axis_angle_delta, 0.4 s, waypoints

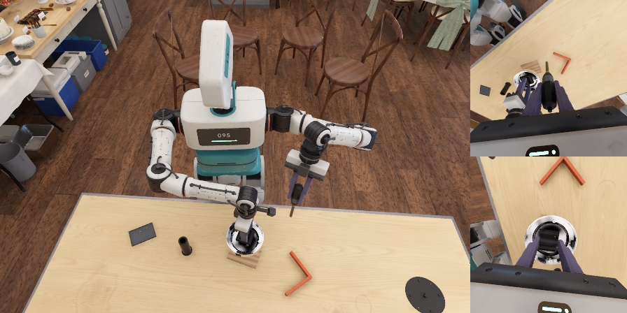R 435 79 961, 0 0 -100, 93 -37 0, 48. L 394 250 1146, 27 -16 -95, 49 87 -1, 30. Base. Camera 925 60 2026, -63 -2 -77, 1 100 -3

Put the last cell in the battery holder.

right position: 0.0 0.0 -0.6; rotation: 0.55 -0.31 -0.78 0.3; gripper: 4.6
left position: -0.1 0.0 0.2; gripper: 0.0
base: 0.0 0.0 0.0
